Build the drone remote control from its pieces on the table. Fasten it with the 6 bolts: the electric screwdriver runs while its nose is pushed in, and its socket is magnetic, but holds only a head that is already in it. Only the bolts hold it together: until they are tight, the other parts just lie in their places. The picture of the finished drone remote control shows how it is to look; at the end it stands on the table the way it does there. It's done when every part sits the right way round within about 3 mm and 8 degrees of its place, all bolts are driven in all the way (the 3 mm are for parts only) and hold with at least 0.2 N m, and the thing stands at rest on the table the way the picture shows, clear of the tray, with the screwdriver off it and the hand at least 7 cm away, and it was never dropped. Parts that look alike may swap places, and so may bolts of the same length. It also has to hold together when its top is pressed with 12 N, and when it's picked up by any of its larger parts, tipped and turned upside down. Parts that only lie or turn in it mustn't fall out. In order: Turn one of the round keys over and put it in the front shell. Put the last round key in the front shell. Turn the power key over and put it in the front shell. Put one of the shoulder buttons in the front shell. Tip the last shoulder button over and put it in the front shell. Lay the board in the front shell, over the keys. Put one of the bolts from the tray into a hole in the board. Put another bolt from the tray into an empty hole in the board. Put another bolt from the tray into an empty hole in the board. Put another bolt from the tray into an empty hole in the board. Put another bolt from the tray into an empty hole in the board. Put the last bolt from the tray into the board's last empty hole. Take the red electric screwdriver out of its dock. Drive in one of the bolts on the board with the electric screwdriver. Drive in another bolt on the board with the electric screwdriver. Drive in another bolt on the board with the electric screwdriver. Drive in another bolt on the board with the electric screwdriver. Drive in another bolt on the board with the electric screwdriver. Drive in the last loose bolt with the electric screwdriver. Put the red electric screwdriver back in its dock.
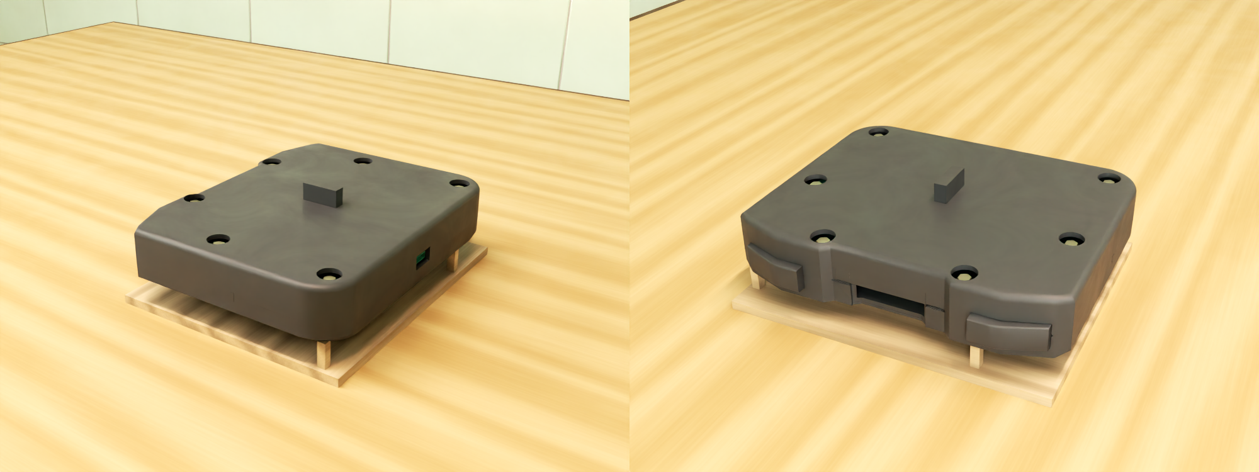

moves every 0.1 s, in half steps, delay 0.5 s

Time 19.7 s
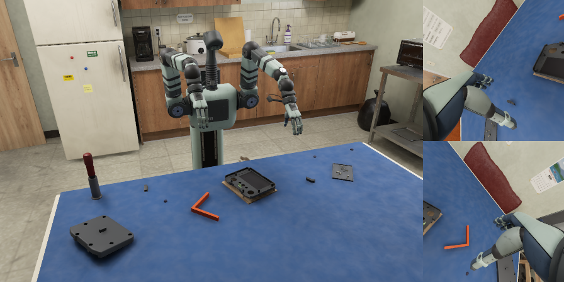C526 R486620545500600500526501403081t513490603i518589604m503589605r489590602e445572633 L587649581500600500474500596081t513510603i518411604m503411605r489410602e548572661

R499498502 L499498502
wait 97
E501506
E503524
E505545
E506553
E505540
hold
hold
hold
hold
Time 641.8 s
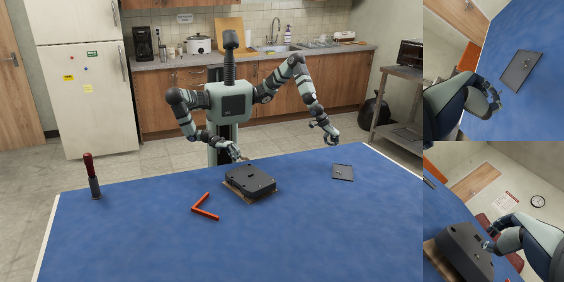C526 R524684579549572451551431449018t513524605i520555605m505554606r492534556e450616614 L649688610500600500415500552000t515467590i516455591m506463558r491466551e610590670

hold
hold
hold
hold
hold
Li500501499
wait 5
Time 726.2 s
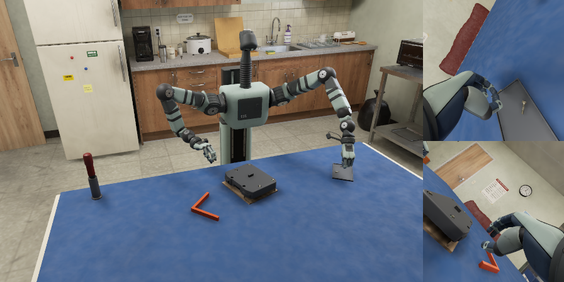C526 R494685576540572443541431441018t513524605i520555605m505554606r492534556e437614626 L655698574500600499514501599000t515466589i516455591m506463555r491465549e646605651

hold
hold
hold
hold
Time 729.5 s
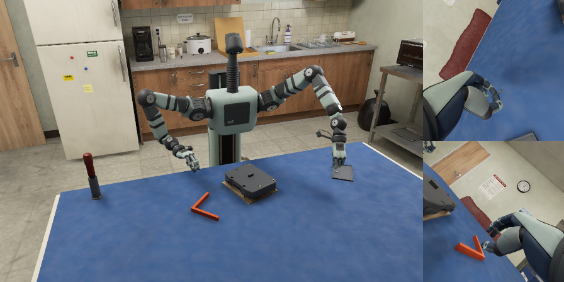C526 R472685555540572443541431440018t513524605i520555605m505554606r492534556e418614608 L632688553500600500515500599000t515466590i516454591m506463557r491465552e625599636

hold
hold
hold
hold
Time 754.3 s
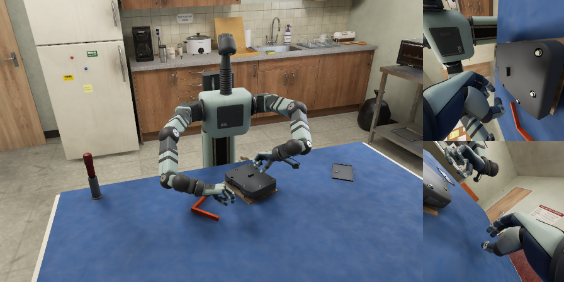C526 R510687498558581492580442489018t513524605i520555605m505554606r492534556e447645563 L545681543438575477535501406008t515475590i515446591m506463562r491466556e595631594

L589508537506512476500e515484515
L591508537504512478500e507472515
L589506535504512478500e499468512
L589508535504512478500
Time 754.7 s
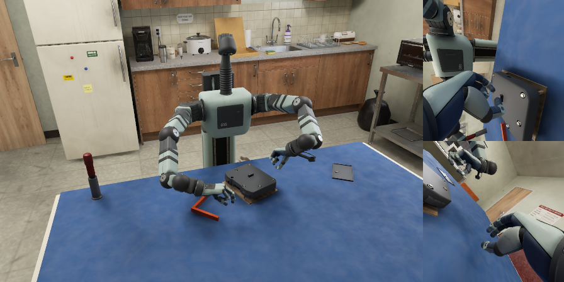C526 R509687498558581492580442489018t513524605i520555605m505554606r492534556e447645563 L566682552450586487526500403008t515475590i515446591m506463562r491466556e602627598

L589512535504512478500e494488503
R502498504 L591512533502510478500
L589510533502510478500e494498497
L589510535500510480500e493500493
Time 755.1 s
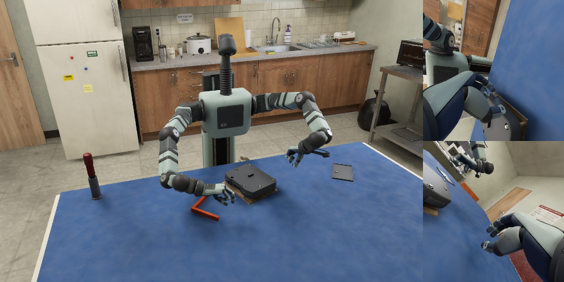C526 R510687498558581492581442489018t513524605i520555605m505554606r492534556e447645563 L587684559464593494517500401008t515475590i515446591m506463562r491466556e606622602

L589512537500510480500e491504491
L589516539502510482500e491512489
L589520539502508484500e489518487
L587524538499506486500e495526485
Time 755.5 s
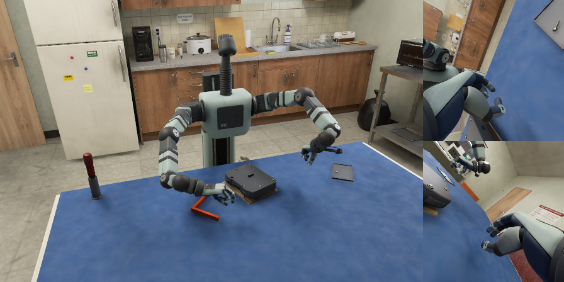C526 R510687498558581492581442489018t513524605i520555605m505554606r492534556e447645563 L607687567479598499509501400008t515475590i515446591m506463562r491466556e605617604

L587528538499506488500e505534488
L575532533501504492500
L558536526500502496500
L538534518
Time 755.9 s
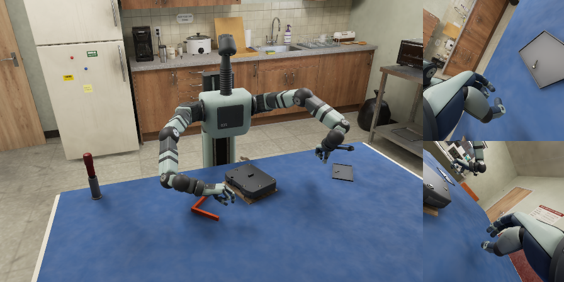C526 R510687498558581492581442489018t513524605i520555605m505554606r492534556e447645563 L628690574493600501502501400008t515475590i515446591m506463562r491466556e603618602

L521526510
L508514505
hold
hold
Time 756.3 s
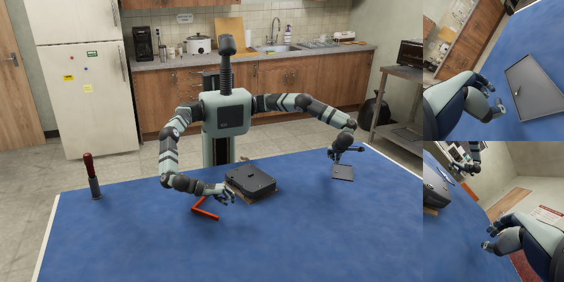C526 R510687498558581492581442489018t513524605i520555605m505554606r492534556e447645563 L645697581499600501498501400008t515475590i515446591m506463562r491466556e605624600

hold
hold
hold
hold
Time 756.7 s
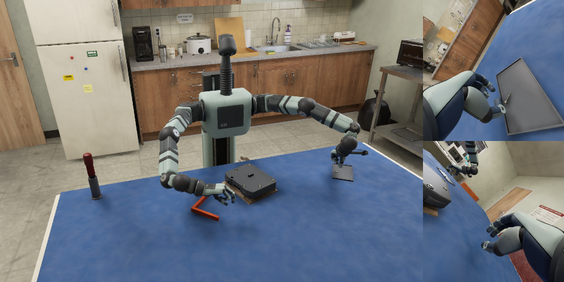C526 R510687498558581492581442489018t513524605i520555605m505554606r492534556e447645563 L650702582500600501498501400008t515475590i515446591m506463562r491466556e609630601

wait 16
L498502504
L498506502
L498508502
L498510504
L498510504500500498500
L498510502
L498510502
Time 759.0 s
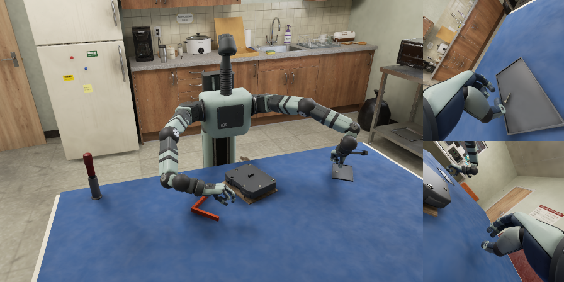C526 R510687498558581492581442489018t513524605i520555605m505554606r492534556e447645563 L650702582500600501498501400008t515475590i515446591m506463562r491466556e609630601

L498510504
L498510504498500500500
L498510504
L496510502
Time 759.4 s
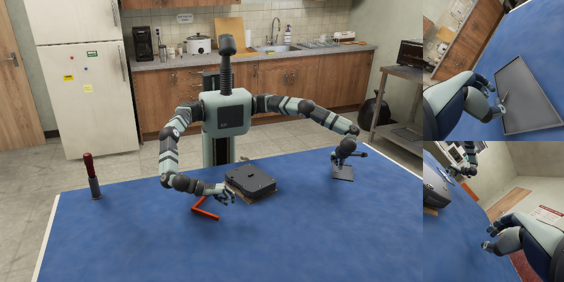C526 R510687498558581492581442489018t513524605i520555605m505554606r492534556e447645563 L650705582501600501498501400008t515475590i515446591m506463562r491466556e609632601

L496510502
L498510504
L498510504
L498510504
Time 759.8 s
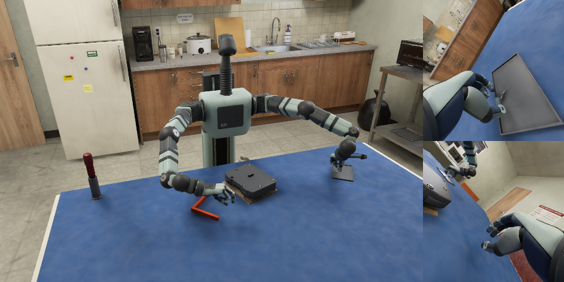C526 R510687498558581492581442489018t513524605i520555605m505554606r492534556e447645563 L650707582501600501498501400008t515475590i515446591m506463562r491466556e609633600

L498510504
L500510504
L500510504
L498510504
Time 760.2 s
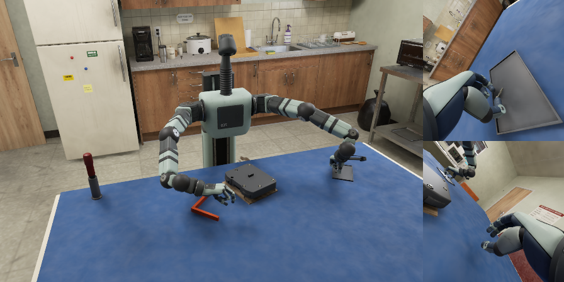C526 R510687498558581492581442489018t513524605i520555605m505554606r492534556e447645563 L649710582501600501498501400008t515475590i515446591m506463562r491466556e608635600

L498498504i499499501
hold
hold
hold
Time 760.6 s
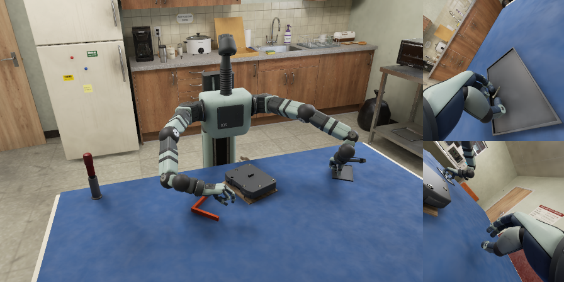C526 R510687498558581492581442489018t513524605i520555605m505554606r492534556e447645563 L649712582501600501498501400008t515475590i515446591m506463562r491466556e609637600

hold
hold
hold
hold
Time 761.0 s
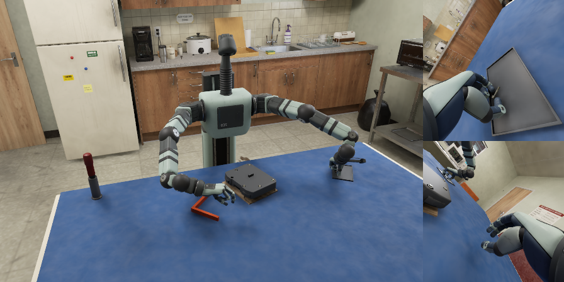C526 R510687498558581492581442489018t513524605i520555605m505554606r492534556e447645563 L649712582501600501498501400009t515476590i515446591m506463562r491466556e609637600

hold
Lt499497500i500503500
Lt500498500i500502500
Lt500496499i501504499m500500498r500500498
Lt501494498i501506498m500500497
L498502504i501505498r500500497
Lt500496498m500500497
Lt500498500m500500497r500500498
L498500504t500497499i500503499r500500498
Lt500497500m500500497r500500498
L500502502i500503500r500500498
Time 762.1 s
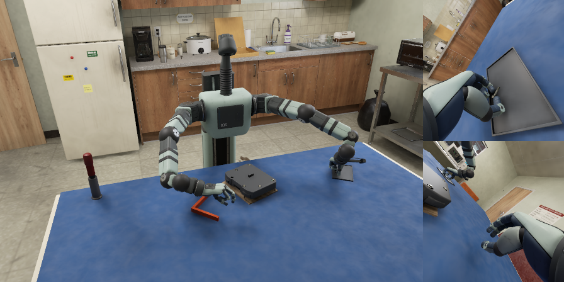C526 R510687498558581492581442489018t513524605i520555605m505554606r492534556e447645563 L649713582501600501498501400003t515472589i515449591m506463561r491466554e609637600

Lt500497500i500503500m500500497r500499498
L498502504t500499500i500502501r500499498
Lm500499499
Lt500498500m500499501
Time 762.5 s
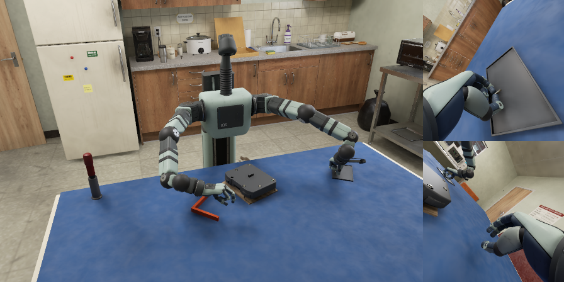C526 R510687498558581492581442489018t513524605i520555605m505554606r492534556e447645563 L649713582501600501498501400000t515468588i516453589m506463557r491466552e609638600

hold
Lm500500502r500500501
hold
hold
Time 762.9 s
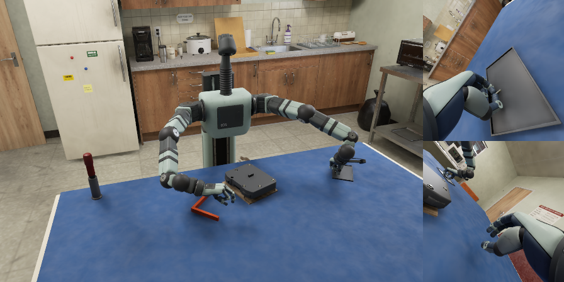C526 R510687498558581492581442489018t513524605i520555605m505554606r492534556e447645563 L649713582501600501498501400000t515467589i516454590m506463554r491465549e609638600

hold
Le511512507
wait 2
L498494504
L498484504
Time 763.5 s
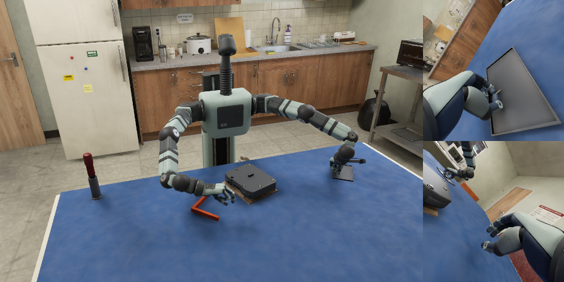C526 R510687498558581492581442489018t513524605i520555605m505554606r492534556e447645563 L649713582501600501498501400000t515467589i516454590m506463556r491465550e609638600

L500470504t501497499i501503499
L500456504
L498442504t501496498i501504498m500500499r500500499
L495430506t501495498i501505498r500499499
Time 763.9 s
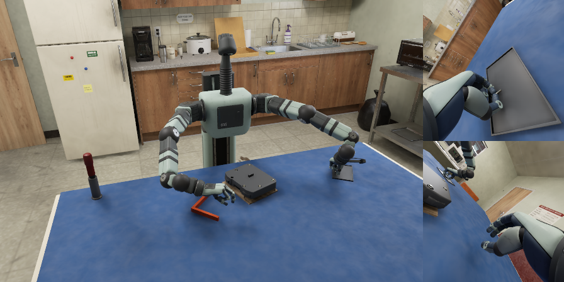C526 R510687498558581492581442489018t513524605i520555605m505554606r492534556e447645563 L649713582501600501498501400000t515467589i516454590m506463556r491465550e610639601

L498428504i500505497m500500498r500499498
L500436504m500500498
L500452504t500494497i500506496
L500468504i501506497r500500499
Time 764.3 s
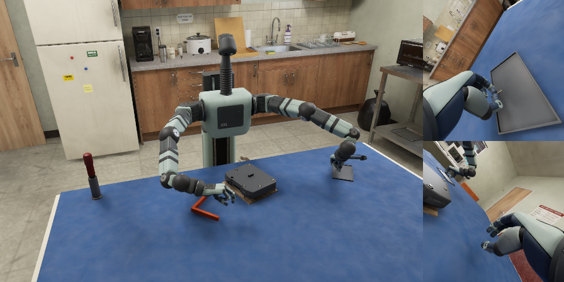C526 R510687498558581492581442489018t513524605i520555605m505554606r492534556e447645563 L650707582501600501498501400000t515466589i516454591m506463556r491465550e610634601

L500484504m500499499
hold
L498498502
hold
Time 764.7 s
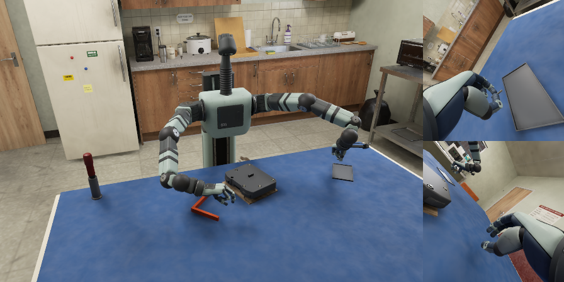C526 R510687498558581492581442489018t513524605i520555605m505554606r492534556e447645563 L649692582501600501498501400000t515466590i516455591m506463554r491464548e609623604

hold
hold
hold
Lt501496498i501505497
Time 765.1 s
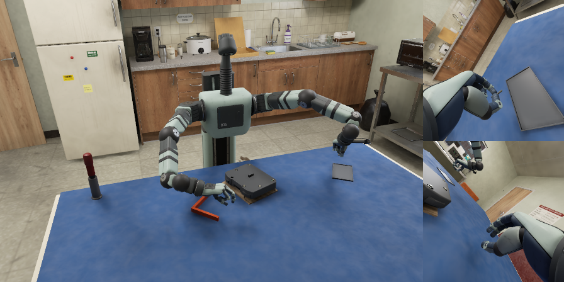C526 R510687498558581492581442489018t513524605i520555605m505554606r492534556e447645563 L650688582501600501498501400000t515466590i516455591m506462553r491464547e609620605

Lt501497498i501504497
Lt501497499i501503498m500501501
Lt500498499r500500501
Li500502499m500501502r500500502
Lm500500502r500501502
Lm500500502r500501502
Lt500499500m500500502
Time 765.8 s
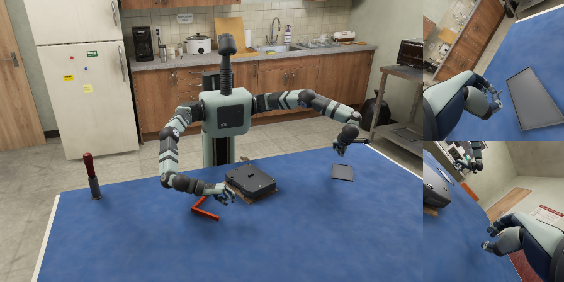C526 R510687498558581492581442489018t513524605i520555605m505554606r492534556e447645563 L650688582501600501498501400000t515466590i516455591m506462553r491464547e609620605

Lr500500502
Lm499500502
hold
hold
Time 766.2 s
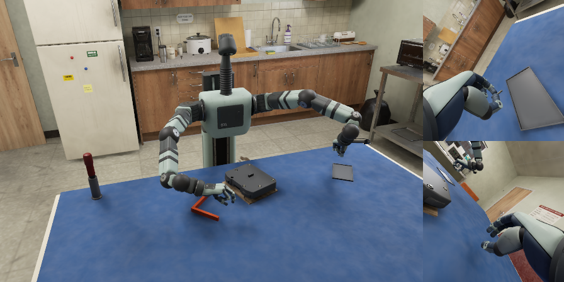C526 R510687498558581492581442489018t513524605i520555605m505554606r492534556e447645563 L650688582501600501498501400000t515466590i516455591m506463555r491464549e609620605

hold
hold
hold
hold
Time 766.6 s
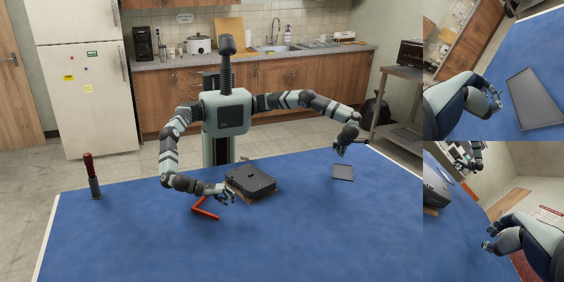C526 R510687498558581492581442489018t513524605i520555605m505554606r492534556e447645563 L650688582501600501498501400000t515467590i516455591m506463556r491465551e609620605

B499499500
Li500501499 B492493500
B480483500
B469473500
Li500502499 B464469500
B465469500
B470474500
B482484501
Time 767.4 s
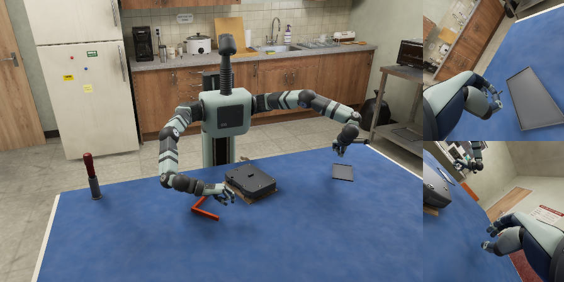C526 R509688498558581493581442489018t513524605i520555605m505554606r492534556e445645564 L649688582500600501498501400000t515467590i516455591m505463557r491465551e608620606

hold
hold
hold
hold
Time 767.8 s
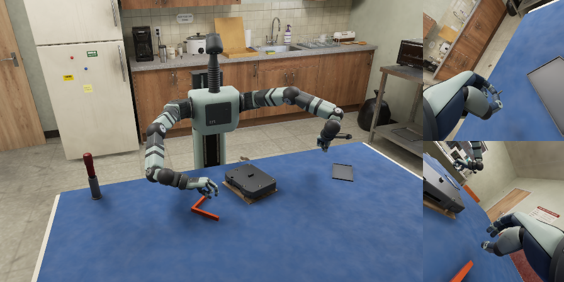C526 R491686510558581492580441490018t513524605i520555605m505554606r492534556e429645575 L632687594501600500498500400000t515466590i516454591m505463557r491465551e592620617

hold
hold
hold
L500502502
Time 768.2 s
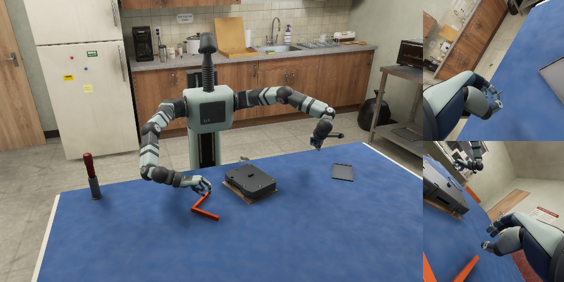C526 R488687513558581493581442489018t513524605i520555605m505554606r492534556e425646578 L627688597501600501498501400000t515466590i516454591m505463557r491465551e587621620

hold
hold
hold
hold
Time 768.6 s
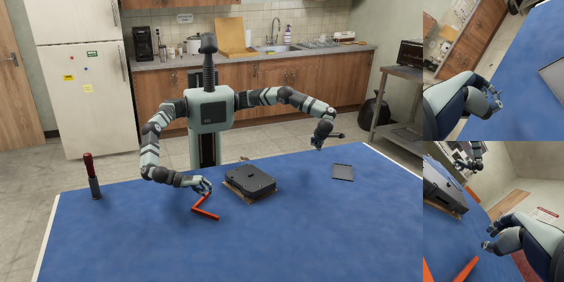C526 R488687513558581492580442490018t513524605i520555605m505554606r492534556e425645578 L627687597501600501498501400000t515466590i516454591m505463557r491465551e587620620

hold
hold
hold
hold
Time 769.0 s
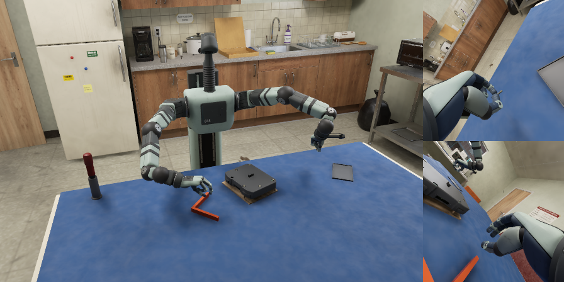C526 R488687513558581493581442490018t513524605i520555605m505554606r492534556e425645578 L628688597501600501498501400000t515466590i516454591m505463557r491465551e587620620

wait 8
R501498506500502498500 L494498501500496502500
R505496513498510496500 L480496496499486506500
R506492521499518492500 L467494491499478510500
R508490525497524490500 L457492486499472512500
R509494527497528488500 L453490483497468514500
R509496527495528487500 L451492483497466514500
R509500527495524491500 L449494483497466514500
